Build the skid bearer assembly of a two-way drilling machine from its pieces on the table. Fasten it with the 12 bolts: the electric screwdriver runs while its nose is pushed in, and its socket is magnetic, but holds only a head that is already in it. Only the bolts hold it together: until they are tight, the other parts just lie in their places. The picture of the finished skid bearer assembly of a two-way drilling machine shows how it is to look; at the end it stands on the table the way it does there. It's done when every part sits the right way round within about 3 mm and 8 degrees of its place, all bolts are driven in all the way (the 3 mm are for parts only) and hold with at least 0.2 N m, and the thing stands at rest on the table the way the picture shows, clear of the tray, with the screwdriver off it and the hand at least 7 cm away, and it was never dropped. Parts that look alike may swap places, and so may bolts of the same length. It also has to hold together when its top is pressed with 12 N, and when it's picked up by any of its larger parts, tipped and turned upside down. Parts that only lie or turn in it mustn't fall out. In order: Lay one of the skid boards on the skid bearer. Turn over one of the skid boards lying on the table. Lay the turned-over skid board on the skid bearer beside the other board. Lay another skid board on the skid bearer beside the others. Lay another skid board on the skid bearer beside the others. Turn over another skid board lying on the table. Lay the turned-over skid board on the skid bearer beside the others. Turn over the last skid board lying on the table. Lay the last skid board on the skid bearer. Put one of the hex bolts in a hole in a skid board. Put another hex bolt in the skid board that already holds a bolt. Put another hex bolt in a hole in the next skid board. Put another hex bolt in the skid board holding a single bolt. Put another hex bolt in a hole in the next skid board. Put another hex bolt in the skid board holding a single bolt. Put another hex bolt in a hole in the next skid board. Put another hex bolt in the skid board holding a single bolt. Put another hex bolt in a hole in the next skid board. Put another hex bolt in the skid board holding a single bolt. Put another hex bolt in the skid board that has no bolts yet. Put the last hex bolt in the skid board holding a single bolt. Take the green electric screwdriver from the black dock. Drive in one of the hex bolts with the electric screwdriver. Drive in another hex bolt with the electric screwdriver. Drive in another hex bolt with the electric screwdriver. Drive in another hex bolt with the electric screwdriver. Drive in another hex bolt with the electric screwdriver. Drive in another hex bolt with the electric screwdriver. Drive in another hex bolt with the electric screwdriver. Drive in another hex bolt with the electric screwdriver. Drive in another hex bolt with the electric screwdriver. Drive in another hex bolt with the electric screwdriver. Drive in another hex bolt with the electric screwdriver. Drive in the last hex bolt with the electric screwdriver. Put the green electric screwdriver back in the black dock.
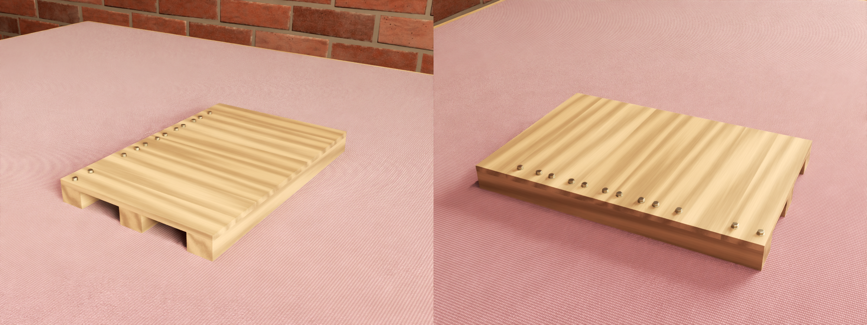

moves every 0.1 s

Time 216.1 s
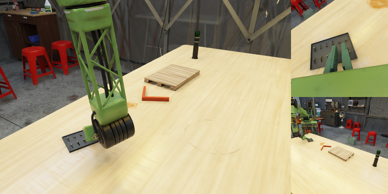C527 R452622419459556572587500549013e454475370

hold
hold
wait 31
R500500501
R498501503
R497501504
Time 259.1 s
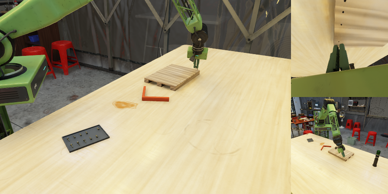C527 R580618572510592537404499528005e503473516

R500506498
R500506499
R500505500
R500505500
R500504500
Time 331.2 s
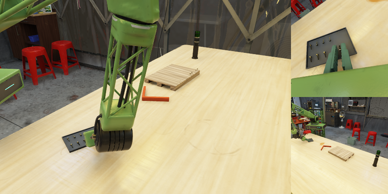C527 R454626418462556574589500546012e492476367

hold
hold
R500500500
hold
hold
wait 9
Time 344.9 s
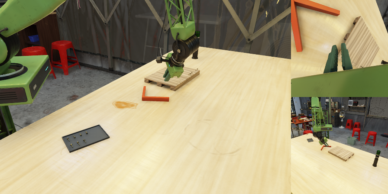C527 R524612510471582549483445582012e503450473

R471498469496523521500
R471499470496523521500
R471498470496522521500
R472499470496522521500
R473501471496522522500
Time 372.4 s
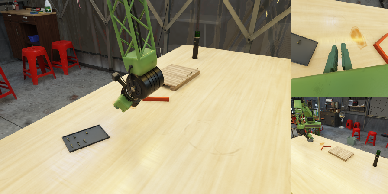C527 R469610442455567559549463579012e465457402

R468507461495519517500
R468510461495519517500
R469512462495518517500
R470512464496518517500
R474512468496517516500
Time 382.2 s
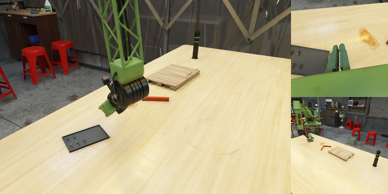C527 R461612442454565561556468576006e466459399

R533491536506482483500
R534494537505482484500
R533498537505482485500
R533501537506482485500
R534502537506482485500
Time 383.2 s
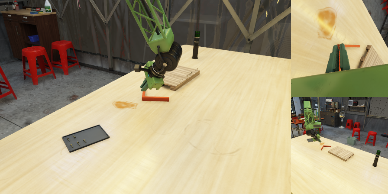C527 R498611482459579544474443578006e462464430

R535503537505484486500
R535501538505484485500
R535501537504484485500
R536502537504484486500
R536502537504484486500
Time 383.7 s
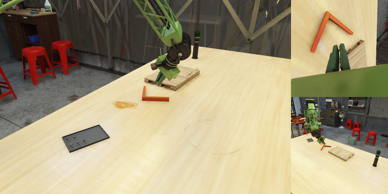C527 R518612502467586539438449559006e462474442

R536502537504484485500
R537501538504485485500
R537501538503485485500
R537502538503485485500
R537501538503486484500
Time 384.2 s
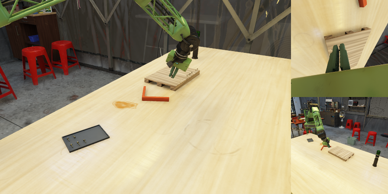C527 R537612522480591536412467534006e464488454

R537500538503486484500
R537499539503486484500
R536500538503486484500
R534500536502487485500
R529503529502490487500
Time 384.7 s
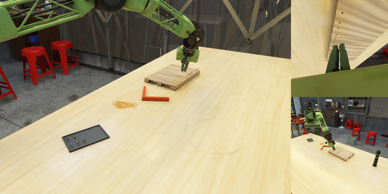C527 R556611542495593536401492508006e465507464

R522509522502493490500
R512514512502496494500
R504516504
R501511499
hold
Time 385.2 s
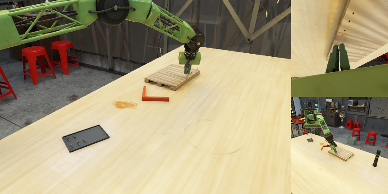C527 R561617546500592538400499503006e466518467

hold
hold
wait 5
R500501500
R500502500
R500503499
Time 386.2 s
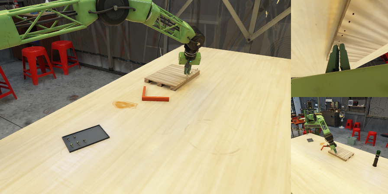C527 R561617546500592538400499503006e466518467

R499505499
R499506499
R500506499
R500505499
R500505500
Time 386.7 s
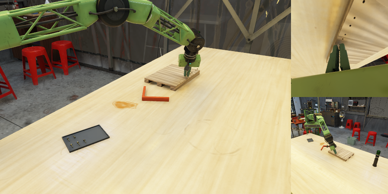C527 R561620546500592538400499503006e466519467

R500504501
R500503500
R500502500
hold
hold
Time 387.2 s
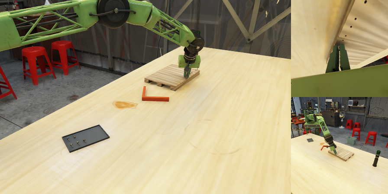C527 R561622546500592538400499503006e467521467

R500501500
hold
R500501501
hold
hold
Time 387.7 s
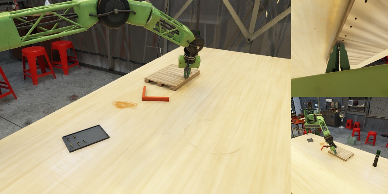C527 R561622546500592538400499503006e467521467

R500501499
hold
R500501500
hold
R500501500
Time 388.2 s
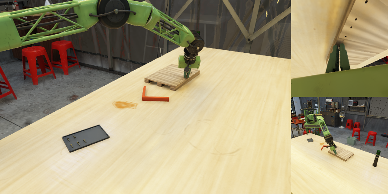C527 R561622546500592538400499503006e467521467

R500502500
R500503500
R500503500
R500503500
R500504500
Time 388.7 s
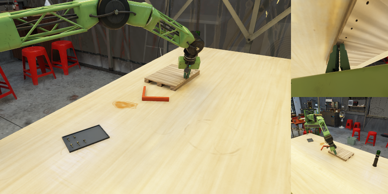C527 R561623546500592538400499503006e467522467

hold
R500500500
hold
hold
hold
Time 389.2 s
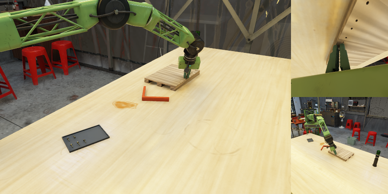C527 R561623546500592538400499503006e467522467

hold
hold
hold
hold
hold
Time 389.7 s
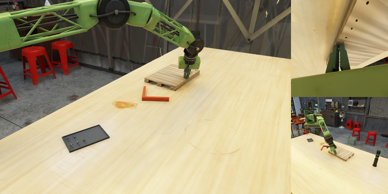C527 R561623546500592538400499503006e467522467

R500501500500500500514
R500500500500500500506
hold
hold
hold
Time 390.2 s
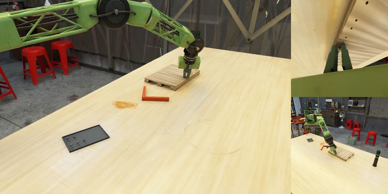C527 R561623546500592538400499503012e467522467

hold
R500500500
R500499500
R499493499
R498482497500501501500
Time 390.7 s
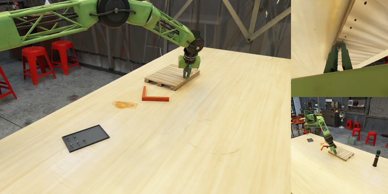C527 R560621545500592538400499504012e467520467

R491477489499503504500
R478484474498508509500
R468491464497512513500
R465494460497513514500
R464496460497513515500
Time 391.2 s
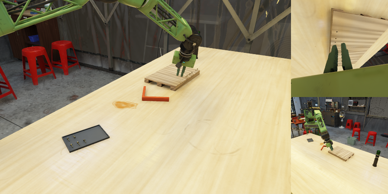C527 R546615530490593536404481522012e465499460

R464496459497513515500
R464496460496513515500
R465497460496514515500
R465498460496514514500
R465498460496514514500
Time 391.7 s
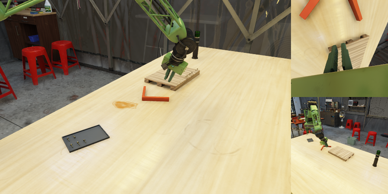C527 R527613509475590535421460546012e463482450

R465498460496514514500
R466499460496515513500
R465499460496515513500
R465499459495515513500
R466499460495515514500
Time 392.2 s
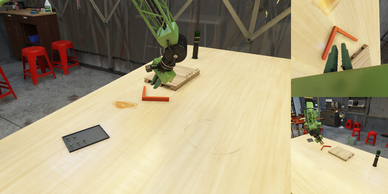C527 R508612488465586537448449568012e461469438

R466499461495515513500
R466500460495515513500
R465499460495515513500
R466499461495516514500
R466499461495516514500
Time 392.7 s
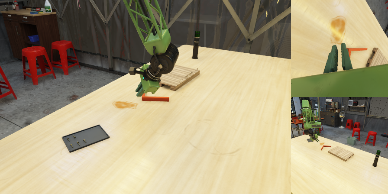C527 R489611467457580542483447583012e461461425

R466499461495516513500
R466499460495516513500
R467499461495516514500
R467499460495517514500
R467500460495517514500
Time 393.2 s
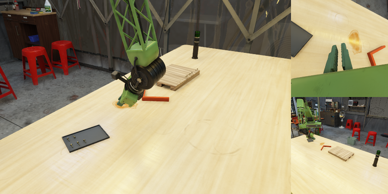C527 R471611446453573550522455587012e462456410

R467500461495517514500
R468503462494517515500
R468506463494517515500
R468508463495517516500
R468510463495517516500
